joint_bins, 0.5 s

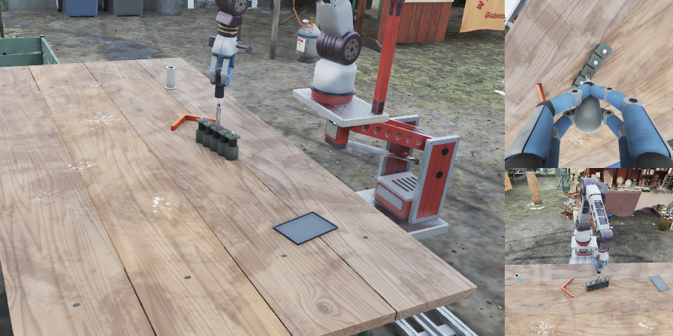R joints -14 22 105 -5 50 -32, 815 116 998, 7 -5 -100, 64 77 1, 0, tips 21 -3 142, 18 8 143, -18 10 145, -18 -13 146. Torso joints 380. Base. Camera 1535 1700 1544, -43 -79 -44, -89 44 7

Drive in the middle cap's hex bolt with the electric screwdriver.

128 132 132 127 120 129 0 128 128 128 128 128 128 128 128 128 128 128 128 128 128 128 128
